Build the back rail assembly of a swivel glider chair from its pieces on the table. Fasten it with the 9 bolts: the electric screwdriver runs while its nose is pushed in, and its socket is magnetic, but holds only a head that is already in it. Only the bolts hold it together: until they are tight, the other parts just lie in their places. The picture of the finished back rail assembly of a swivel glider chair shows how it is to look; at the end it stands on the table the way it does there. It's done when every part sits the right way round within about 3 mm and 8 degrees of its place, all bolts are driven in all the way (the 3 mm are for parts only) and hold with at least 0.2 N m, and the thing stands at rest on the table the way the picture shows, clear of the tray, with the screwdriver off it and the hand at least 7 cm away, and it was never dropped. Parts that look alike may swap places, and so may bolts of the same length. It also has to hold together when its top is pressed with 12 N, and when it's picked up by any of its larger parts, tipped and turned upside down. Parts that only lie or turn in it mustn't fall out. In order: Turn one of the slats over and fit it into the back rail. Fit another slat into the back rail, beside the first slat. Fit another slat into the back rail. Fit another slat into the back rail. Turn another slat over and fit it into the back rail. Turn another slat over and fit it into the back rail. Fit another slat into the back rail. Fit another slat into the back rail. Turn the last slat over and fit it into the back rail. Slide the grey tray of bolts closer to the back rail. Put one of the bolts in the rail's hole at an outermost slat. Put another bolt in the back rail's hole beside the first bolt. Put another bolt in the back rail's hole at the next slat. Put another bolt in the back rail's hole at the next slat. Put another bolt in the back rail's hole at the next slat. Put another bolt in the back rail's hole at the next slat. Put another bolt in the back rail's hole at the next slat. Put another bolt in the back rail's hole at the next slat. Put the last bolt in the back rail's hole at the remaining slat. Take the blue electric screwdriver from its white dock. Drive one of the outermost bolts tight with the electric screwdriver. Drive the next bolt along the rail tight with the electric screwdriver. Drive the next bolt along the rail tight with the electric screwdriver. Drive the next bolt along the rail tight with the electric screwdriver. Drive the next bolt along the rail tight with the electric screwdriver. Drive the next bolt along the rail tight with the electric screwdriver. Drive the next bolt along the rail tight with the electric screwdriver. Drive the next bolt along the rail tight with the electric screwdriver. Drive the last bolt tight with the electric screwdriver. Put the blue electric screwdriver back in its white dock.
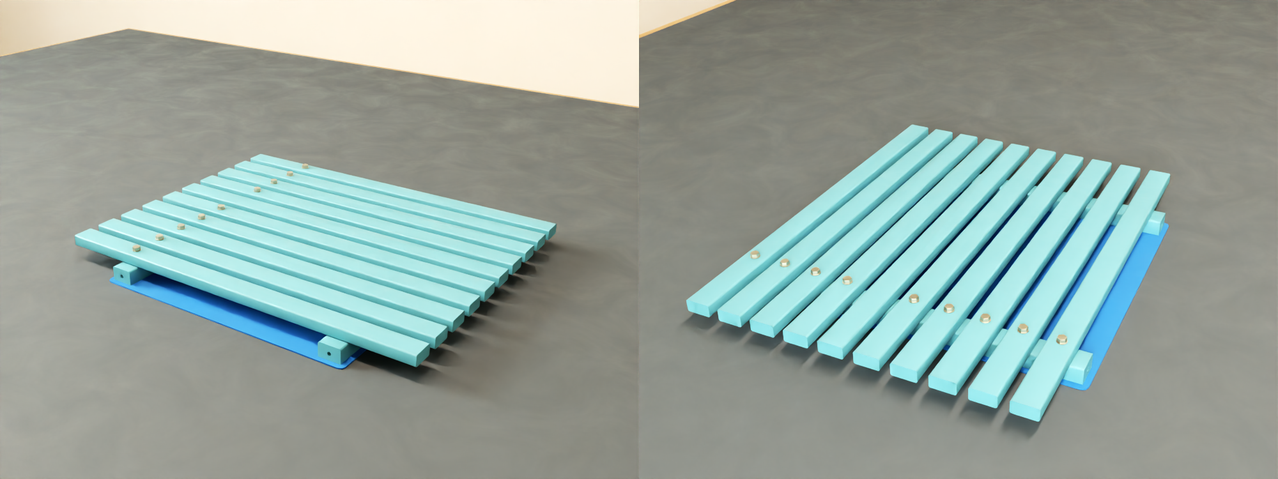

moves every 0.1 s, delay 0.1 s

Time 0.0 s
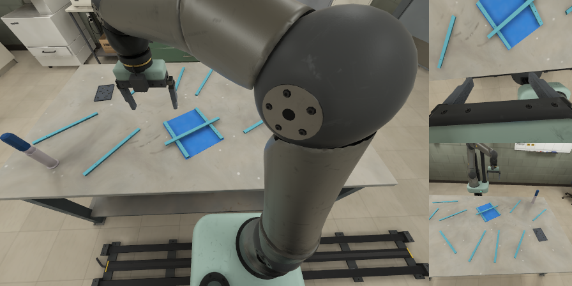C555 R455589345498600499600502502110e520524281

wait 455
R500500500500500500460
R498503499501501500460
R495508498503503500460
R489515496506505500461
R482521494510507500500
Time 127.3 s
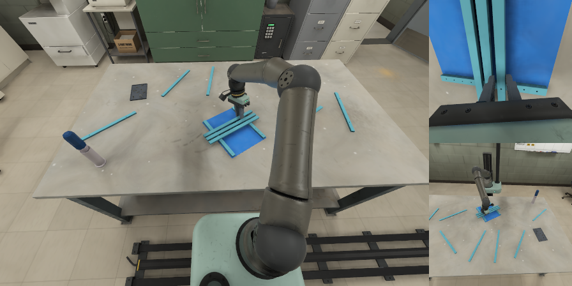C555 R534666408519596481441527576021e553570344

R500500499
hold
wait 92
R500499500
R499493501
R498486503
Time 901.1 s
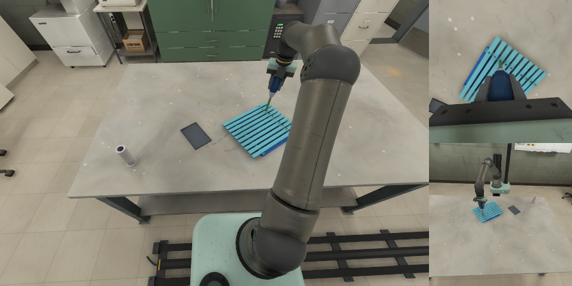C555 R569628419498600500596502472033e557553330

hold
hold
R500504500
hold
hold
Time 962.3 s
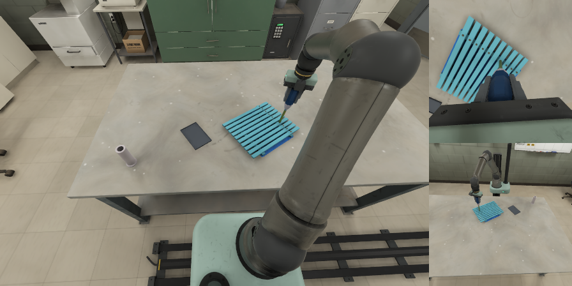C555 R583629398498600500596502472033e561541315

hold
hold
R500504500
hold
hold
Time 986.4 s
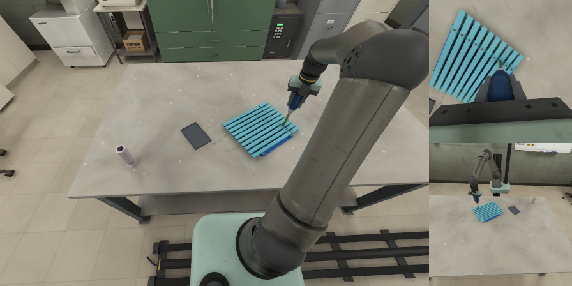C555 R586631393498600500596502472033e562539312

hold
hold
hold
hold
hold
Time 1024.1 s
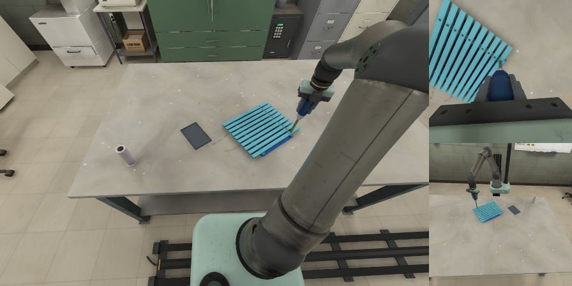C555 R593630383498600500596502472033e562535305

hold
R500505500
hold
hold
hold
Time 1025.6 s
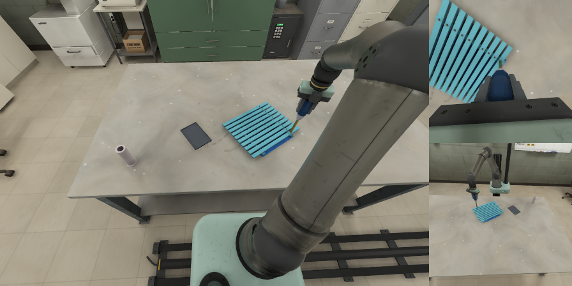C555 R593631383498600500596502472033e562535305

R500505500
hold
hold
R499505499
hold
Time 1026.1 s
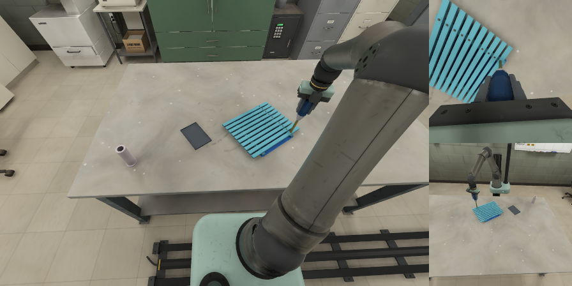C555 R593631383498600500596502472033e563535306

R500505500
hold
hold
hold
hold
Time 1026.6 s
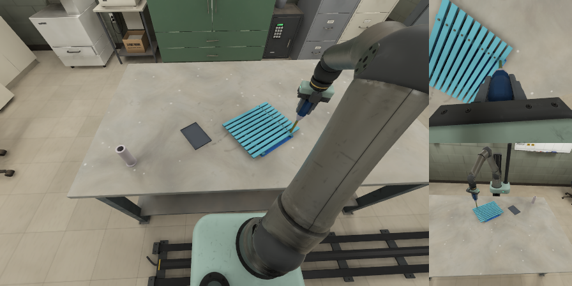C555 R593631383498600500596502472033e563535306

hold
hold
hold
hold
hold
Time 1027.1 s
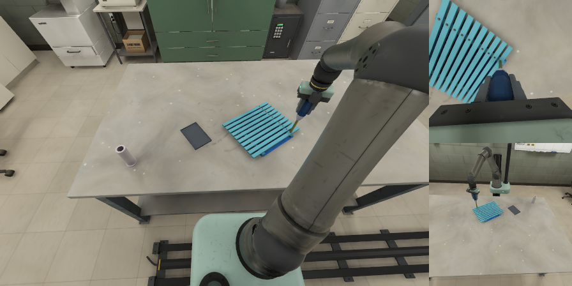C555 R593631383498600500596502473033e563535306

hold
hold
hold
hold
hold
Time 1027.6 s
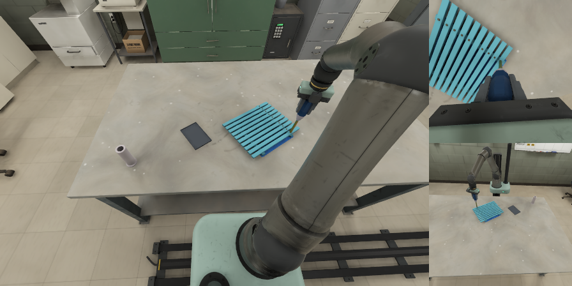C555 R593631383498600500596502472033e563535306

hold
hold
hold
hold
R500500500
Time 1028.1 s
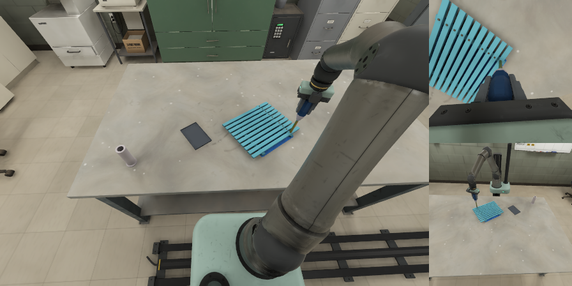C555 R593631383498600500596502472033e563535306

R500495500
R499494500
R499493500
R499493500
hold
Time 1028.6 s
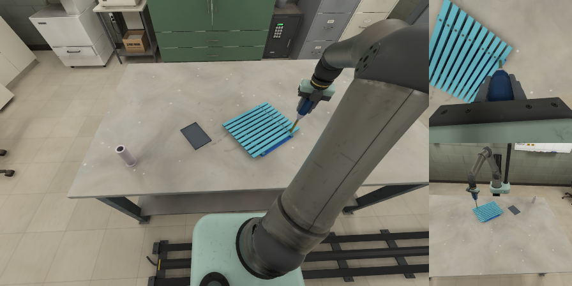C555 R593629383498600500596502472033e562535305

hold
hold
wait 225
R500496499
R500488499
R498479499
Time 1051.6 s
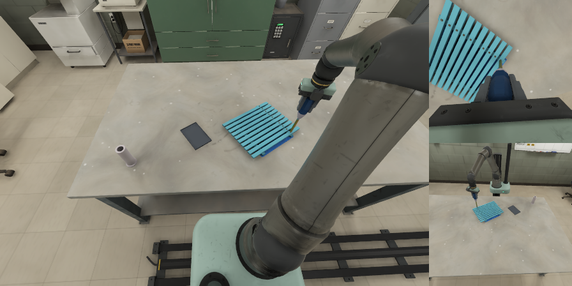C555 R593627382498600500596502472033e562535304

R492469499500499500500
R480467496500497500500
R464477492500494500500
R453489489499492500500
R448494489499491500500
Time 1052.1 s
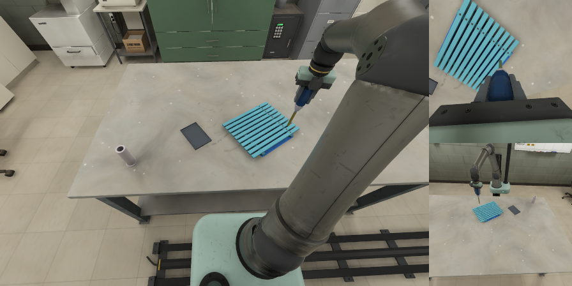C555 R581614380498600500598502478033e556530298

R448495489500491501500
R448495490500492501500
R448495490500492500500
R448495489500491500500
R448495487500491501500
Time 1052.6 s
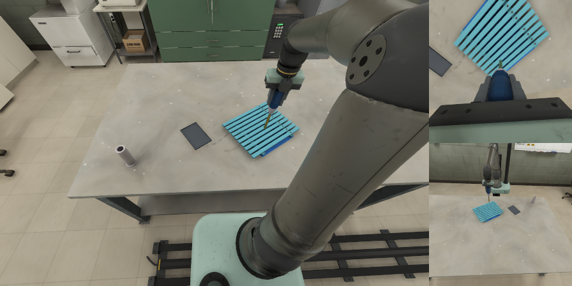C555 R552612374498600500600502495033e545525289

R448495488500492501500
R448495488500492500500
R447494489499491500500
R447494489499491500500
R447493489500491500500
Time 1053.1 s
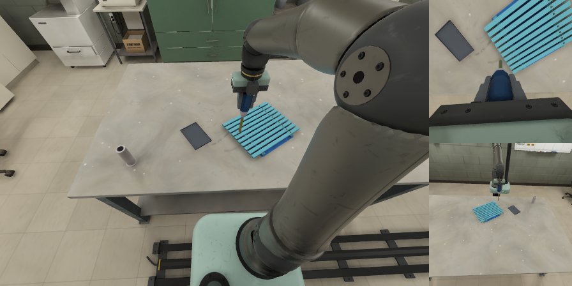C555 R523610367498600499599502511033e538523282

R447493489500491501500
R448495490500492501500
R448496491500492500500
R447495492500491500500
R447495492500491501500e495503515
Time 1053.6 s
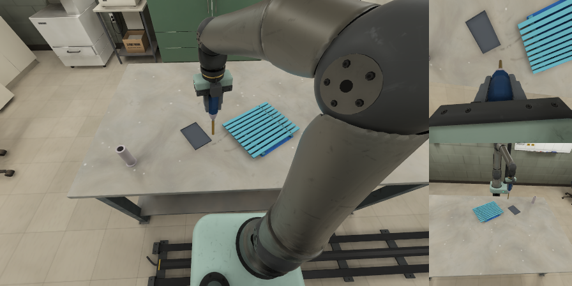C555 R494607361499600498596502527033e534523283

R449494490500491501500
R450493489500492500500
R447494489500492500500
R447496489500491501500
R447496489500491501500
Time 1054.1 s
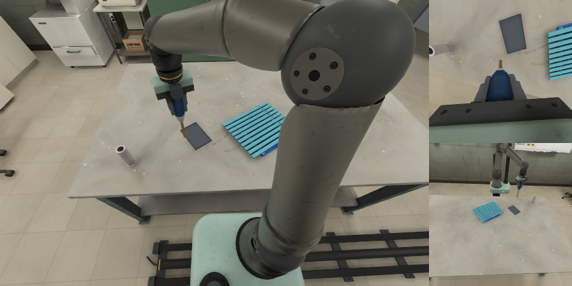C555 R466605356499600498590502543033e529526292

R447495488500491500500
R448495488500492500500
R448496488500493501500
R449497490500494501500
R449498490500495500500
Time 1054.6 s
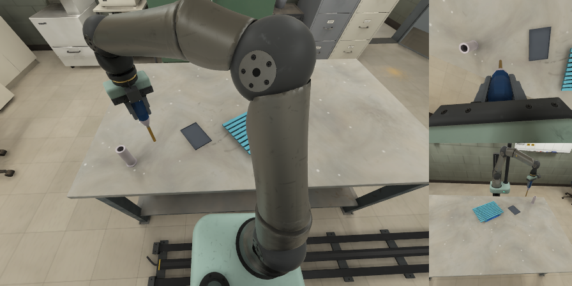C555 R437603349498600498583503556033e516532303

R449499489500497500500
R449500489
R450503490
R458511491
R476525495e483516508
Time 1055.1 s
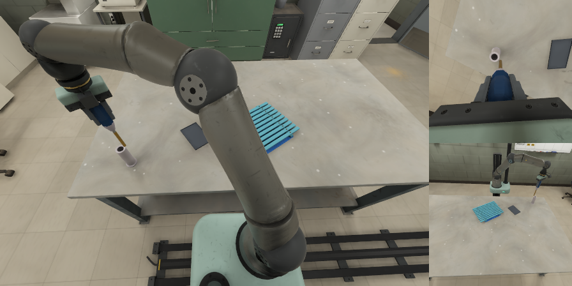C555 R409604344499600497581502559033e496544310

R492536498
R500539500
R500537500
R500531500
R501526500
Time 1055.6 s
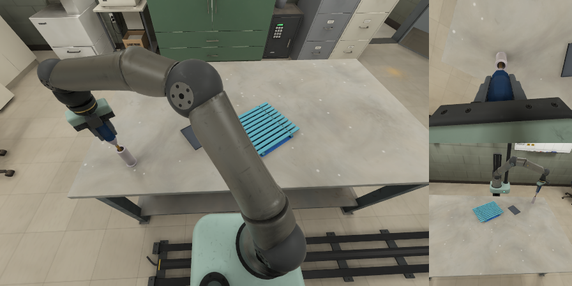C555 R405623343499600497581503559033e490551314

R501520500
R501515501
R501512500
R501509500
R500505500
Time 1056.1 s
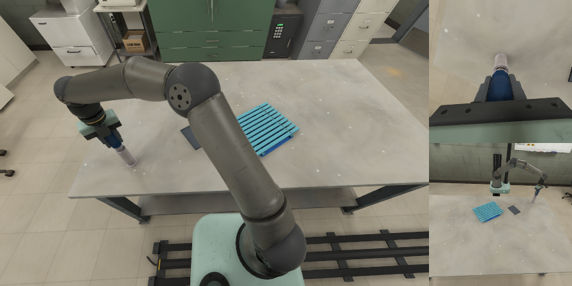C555 R405633343499600497581503559033e489553316

hold
hold
hold
R500499500500499500527
hold
hold
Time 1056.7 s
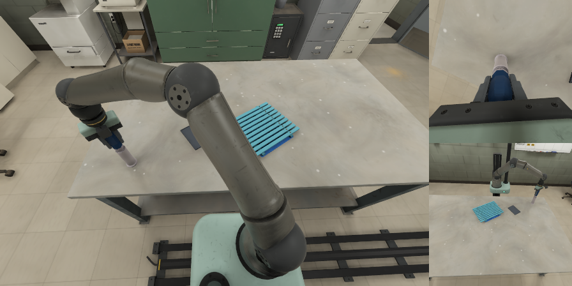C555 R405634343498600498580503559048e489553316

hold
hold
R500495500
R500488500
R501476500
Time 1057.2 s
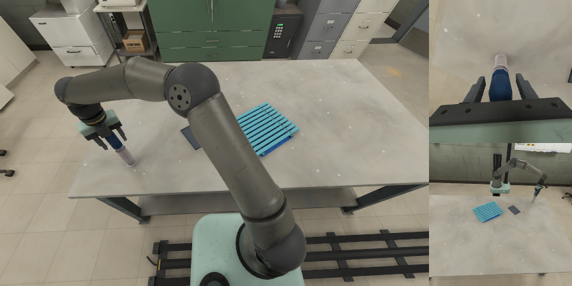C555 R405633343499600498580503560060e489553316

R501465500
R501460500
R500461500
R499468501
R499478500
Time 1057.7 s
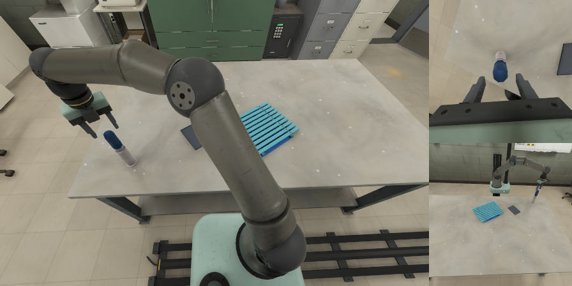C555 R405614343498600498580503560060e491549312

R499489500
hold
hold
hold
hold
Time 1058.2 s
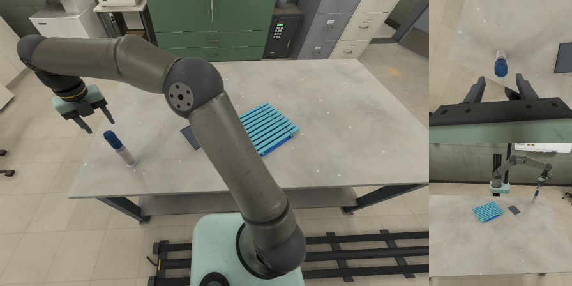C555 R405609343499600498580503560060e490549311

hold
hold
hold
hold
hold
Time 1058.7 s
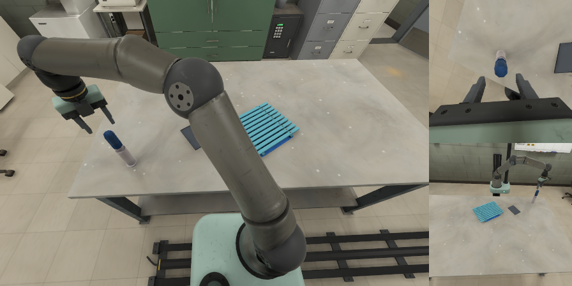C555 R405609343499600498580503560060e490549311

done
